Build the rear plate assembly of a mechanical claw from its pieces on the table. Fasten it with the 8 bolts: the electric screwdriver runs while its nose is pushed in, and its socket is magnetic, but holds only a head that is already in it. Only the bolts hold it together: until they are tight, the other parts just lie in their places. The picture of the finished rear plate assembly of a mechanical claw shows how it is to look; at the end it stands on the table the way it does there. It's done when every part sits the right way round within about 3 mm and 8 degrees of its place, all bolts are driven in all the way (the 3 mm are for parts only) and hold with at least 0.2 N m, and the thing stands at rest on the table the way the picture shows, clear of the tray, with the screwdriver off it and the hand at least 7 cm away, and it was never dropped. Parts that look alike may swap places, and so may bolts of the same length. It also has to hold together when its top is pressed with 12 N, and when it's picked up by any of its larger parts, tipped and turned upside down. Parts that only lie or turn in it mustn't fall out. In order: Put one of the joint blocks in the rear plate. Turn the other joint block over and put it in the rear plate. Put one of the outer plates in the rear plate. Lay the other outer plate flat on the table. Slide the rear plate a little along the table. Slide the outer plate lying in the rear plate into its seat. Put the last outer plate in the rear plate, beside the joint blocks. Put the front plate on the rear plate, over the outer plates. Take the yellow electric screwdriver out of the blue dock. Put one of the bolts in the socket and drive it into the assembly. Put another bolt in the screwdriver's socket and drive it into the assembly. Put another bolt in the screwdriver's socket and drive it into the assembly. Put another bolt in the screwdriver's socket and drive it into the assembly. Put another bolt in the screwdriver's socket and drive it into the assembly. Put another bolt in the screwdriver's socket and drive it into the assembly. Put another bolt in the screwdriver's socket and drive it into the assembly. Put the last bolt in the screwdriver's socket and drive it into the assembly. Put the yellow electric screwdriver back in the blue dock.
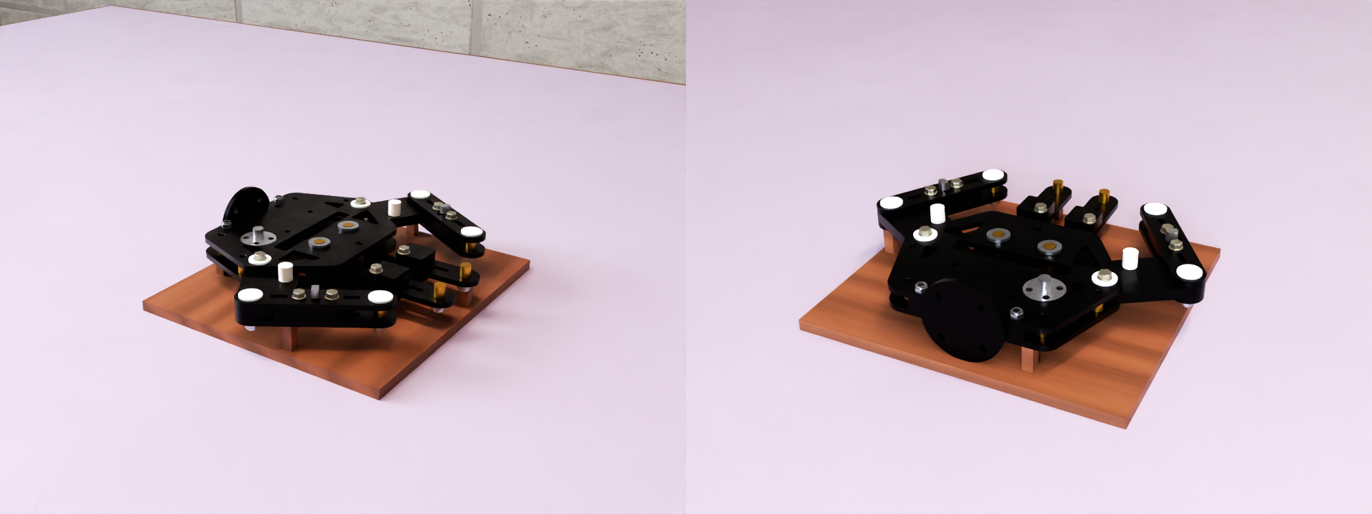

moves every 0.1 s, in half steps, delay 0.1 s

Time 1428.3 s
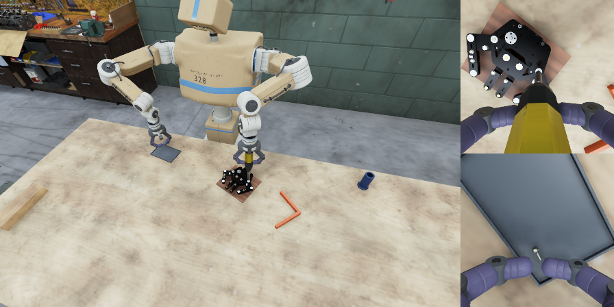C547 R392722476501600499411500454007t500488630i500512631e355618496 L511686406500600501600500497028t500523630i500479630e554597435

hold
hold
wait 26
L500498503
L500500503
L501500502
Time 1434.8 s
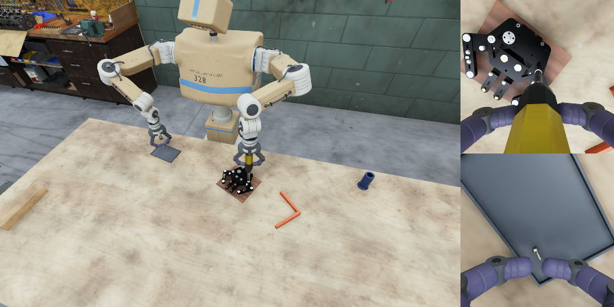C547 R392722476501600499411500454007t500488630i500512631e355618496 L511689406500600500600500497029t500524629i500478630e555602434

Lt500498499
hold
L502502503i500503500
hold
Lt500498500
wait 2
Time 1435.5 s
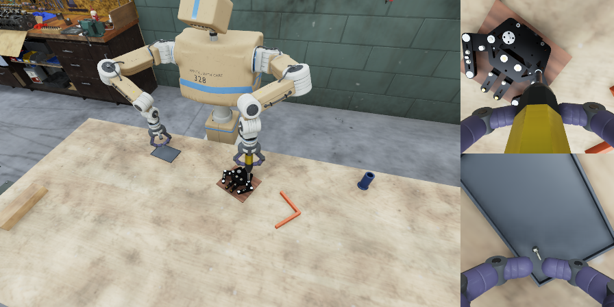C547 R392722476501600499411500454007t500488630i500512631e355618496 L511689406500600500600500497030t500524629i500478630e555603434

hold
hold
Le504546492
hold
hold
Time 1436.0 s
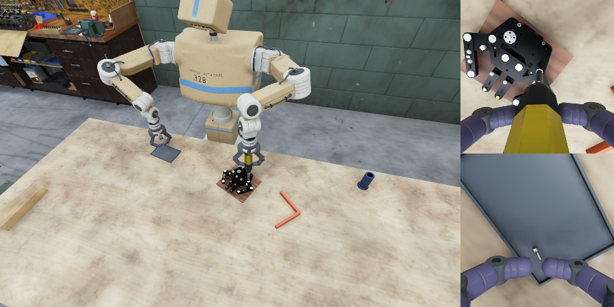C547 R392722476501600499411500454007t500488630i500512631e355618496 L511689406500600500600500497030t500524630i500478630e556608433

hold
Lt500495498i500508497
L501502502t500489496i500516493
Lt500484492i500523487
Lt500484493i500524487
